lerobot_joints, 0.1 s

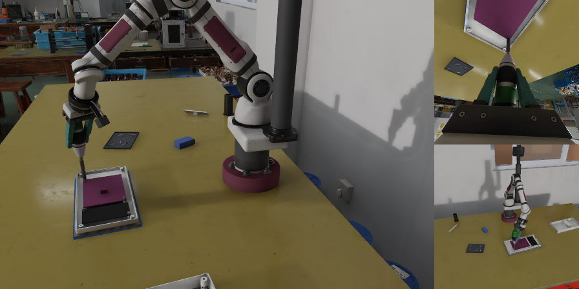R joints -5 34 98 -54 48 81, 482 -66 902, 26 -42 -87, 84 54 0, 37. Camera 314 918 1303, -20 -89 -41, -97 22 0
{"j1.pos": -4.8, "j2.pos": 34.2, "j3.pos": 98.5, "j4.pos": -54.5, "j5.pos": 47.6, "j6.pos": 80.8, "grip.pos": 46}

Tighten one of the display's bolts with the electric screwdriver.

{"j1.pos": -5.0, "j2.pos": 32.7, "j3.pos": 97.7, "j4.pos": -53.3, "j5.pos": 49.7, "j6.pos": 78.0, "grip.pos": 0}
